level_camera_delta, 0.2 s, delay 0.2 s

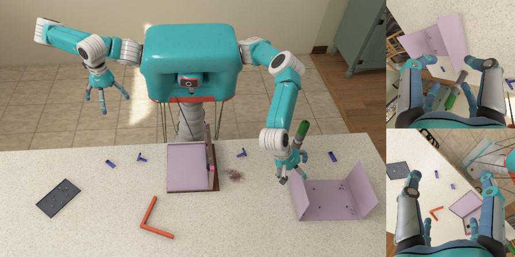R -323 761 806, 1 100 0, 100 -1 3, 126, tips 0 -73 123, 72 0 123, 0 72 123, -72 0 123. L 343 874 564, 52 85 7, -73 49 -47, 69, tips 0 42 123, 41 0 123, 0 -41 123, -41 0 123. Base. Camera 1088, -1 76 65, 100 1 0

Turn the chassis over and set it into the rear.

R500500500r500500500 L514524497476474493501t500500500i500500500m500500500r499500500
